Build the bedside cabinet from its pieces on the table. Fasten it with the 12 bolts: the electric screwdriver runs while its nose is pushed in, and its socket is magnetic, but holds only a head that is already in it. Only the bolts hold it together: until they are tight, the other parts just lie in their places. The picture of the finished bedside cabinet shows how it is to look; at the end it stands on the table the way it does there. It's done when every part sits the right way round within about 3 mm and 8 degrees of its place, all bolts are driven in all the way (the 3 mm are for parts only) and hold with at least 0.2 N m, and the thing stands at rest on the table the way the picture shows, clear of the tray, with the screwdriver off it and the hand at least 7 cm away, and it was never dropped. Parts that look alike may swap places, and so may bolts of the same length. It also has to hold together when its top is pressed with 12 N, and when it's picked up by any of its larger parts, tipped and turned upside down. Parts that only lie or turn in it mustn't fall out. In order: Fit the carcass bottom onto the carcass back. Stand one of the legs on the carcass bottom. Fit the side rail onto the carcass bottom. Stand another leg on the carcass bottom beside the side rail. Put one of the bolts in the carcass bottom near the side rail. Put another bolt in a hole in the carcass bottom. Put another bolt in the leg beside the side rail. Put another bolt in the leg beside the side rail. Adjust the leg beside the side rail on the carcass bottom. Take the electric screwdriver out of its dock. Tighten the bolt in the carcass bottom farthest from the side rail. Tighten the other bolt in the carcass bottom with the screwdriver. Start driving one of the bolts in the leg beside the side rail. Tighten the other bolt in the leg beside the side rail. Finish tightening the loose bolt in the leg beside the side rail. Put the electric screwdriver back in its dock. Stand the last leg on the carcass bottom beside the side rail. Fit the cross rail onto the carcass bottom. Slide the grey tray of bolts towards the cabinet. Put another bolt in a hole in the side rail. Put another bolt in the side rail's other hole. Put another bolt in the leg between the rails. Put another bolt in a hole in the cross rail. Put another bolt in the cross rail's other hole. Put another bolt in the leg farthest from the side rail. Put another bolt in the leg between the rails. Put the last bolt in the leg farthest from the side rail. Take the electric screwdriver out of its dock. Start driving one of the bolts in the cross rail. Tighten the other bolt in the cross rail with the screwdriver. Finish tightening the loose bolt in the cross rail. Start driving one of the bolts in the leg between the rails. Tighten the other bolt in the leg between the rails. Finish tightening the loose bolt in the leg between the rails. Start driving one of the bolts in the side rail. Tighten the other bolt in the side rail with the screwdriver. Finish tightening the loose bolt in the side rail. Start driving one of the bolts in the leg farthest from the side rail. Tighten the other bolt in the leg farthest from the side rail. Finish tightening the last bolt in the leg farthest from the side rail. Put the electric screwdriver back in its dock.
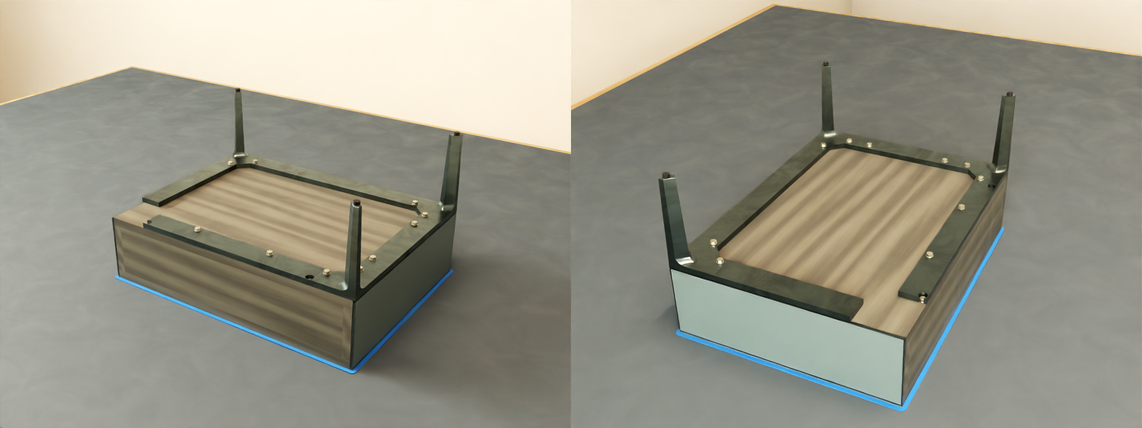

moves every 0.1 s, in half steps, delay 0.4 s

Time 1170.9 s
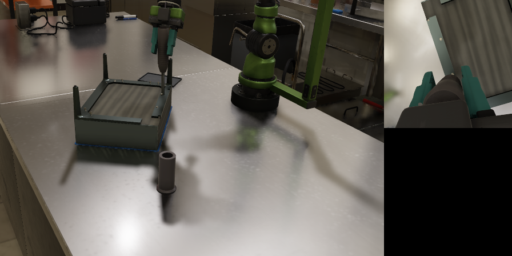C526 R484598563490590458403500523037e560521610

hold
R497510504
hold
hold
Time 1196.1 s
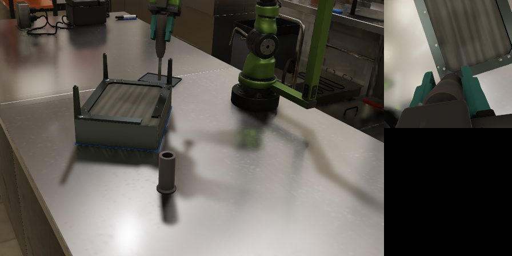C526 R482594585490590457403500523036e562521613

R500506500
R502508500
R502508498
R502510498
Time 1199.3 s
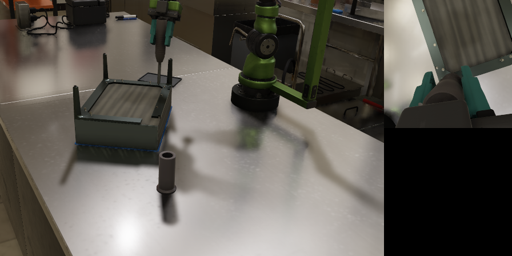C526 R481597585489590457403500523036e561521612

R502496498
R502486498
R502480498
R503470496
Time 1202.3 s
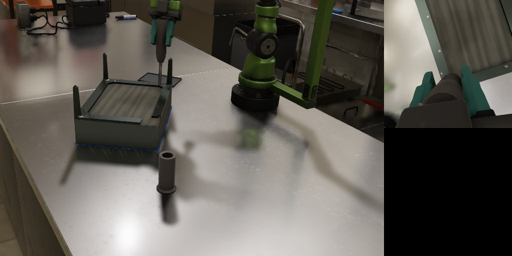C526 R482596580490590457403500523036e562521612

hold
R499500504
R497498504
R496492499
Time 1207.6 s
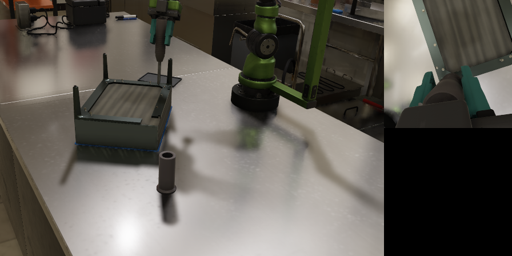C526 R481597585489590457403500523036e561521612

R500508500
hold
hold
hold
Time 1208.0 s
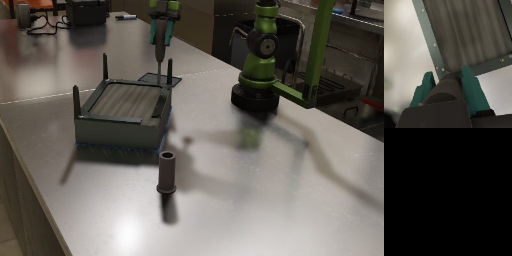C526 R481597585489590457403500523036e561521612

hold
hold
R502508500
hold
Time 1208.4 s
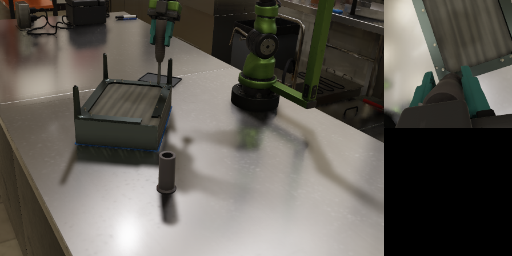C526 R481597585490590457403500523036e561521612

R502510500
hold
hold
R502510500
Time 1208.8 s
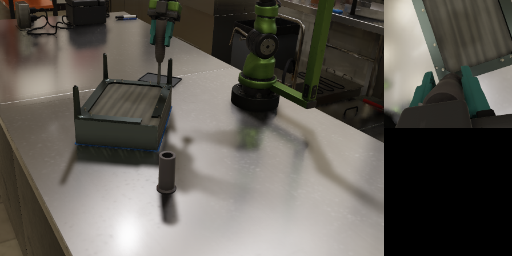C526 R481597585490590457403500523036e561521612

hold
hold
R500510500
hold
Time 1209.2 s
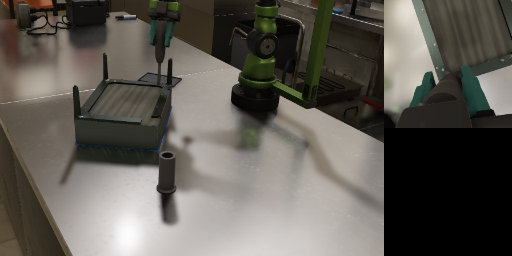C526 R481598585489590457403500523036e561521612

R502510500
R502510500
hold
hold
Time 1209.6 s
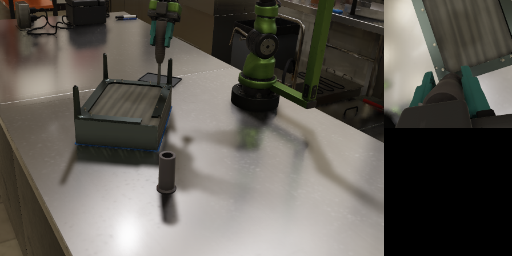C526 R481598585490590457403500523036e561521612

R502512500
hold
hold
hold
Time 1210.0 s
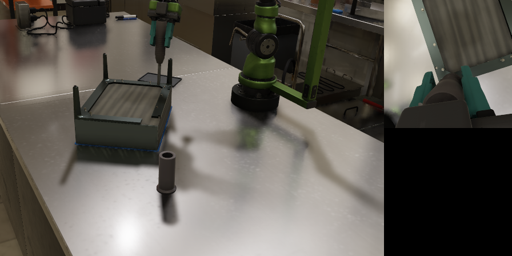C526 R481598585489590457403500523036e560521612

R502510500
hold
hold
hold
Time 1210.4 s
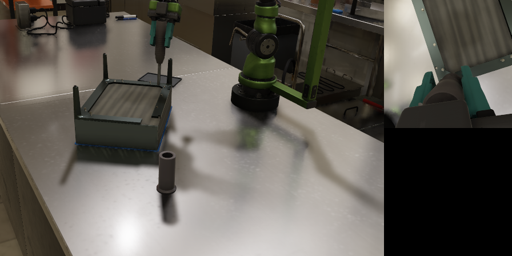C526 R481598585489589457403500523036e560521612

hold
hold
hold
hold
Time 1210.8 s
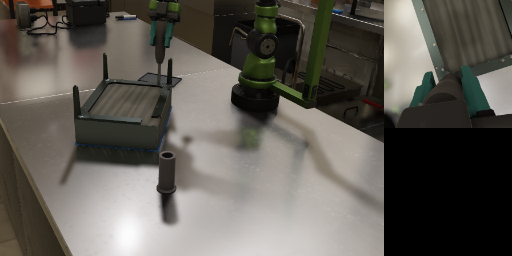C526 R481598585489589457403500523036e561521612

hold
hold
hold
hold
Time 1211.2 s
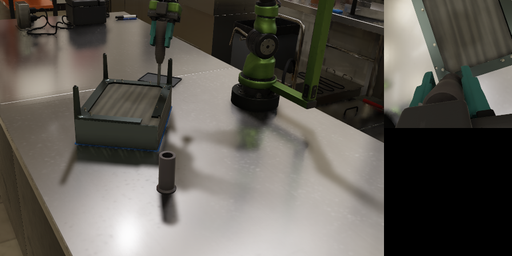C526 R481598585489589457403500523036e561521612

hold
hold
R502508500
R502504500
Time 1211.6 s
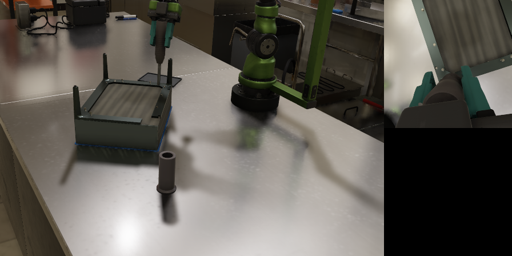C526 R481598585489589457403500523036e561521612

R502494500
R502482500
R504474499
R507466497
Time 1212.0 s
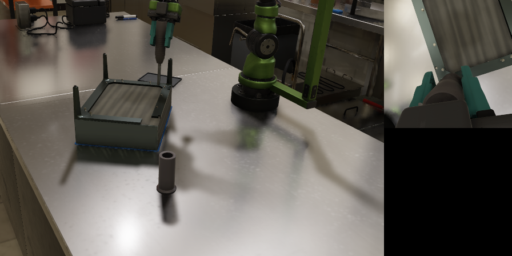C526 R481598585489589457403500523036e561521612

R510474487
R520488477
R523498473
R518504479
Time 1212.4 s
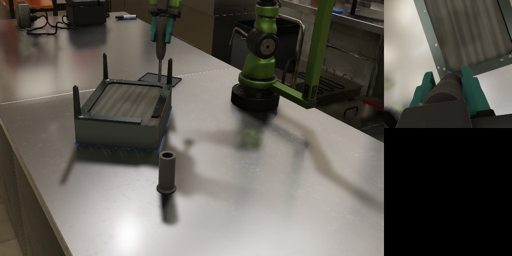C526 R482594585490590457403500523036e562521612

R512502486
hold
hold
hold
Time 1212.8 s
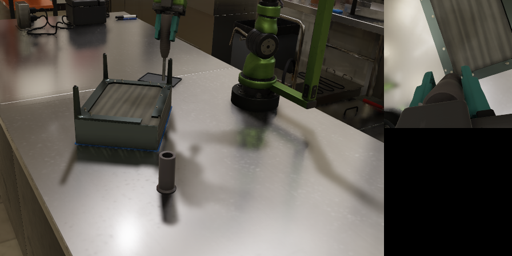C526 R486592580490590457403500523036e566520614

hold
hold
hold
hold
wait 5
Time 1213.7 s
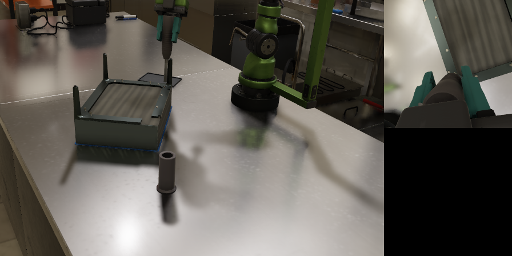C526 R487592579490590457403500523036e567520614

R500502500
R500504498
R500506498
R500506500
R500508502
R500506502
R500506500
R500506500
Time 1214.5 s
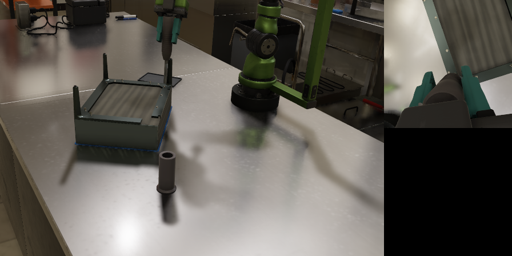C526 R487593579490590457403500523036e567520614

R500506500
R500506500
R500506500
R500508500
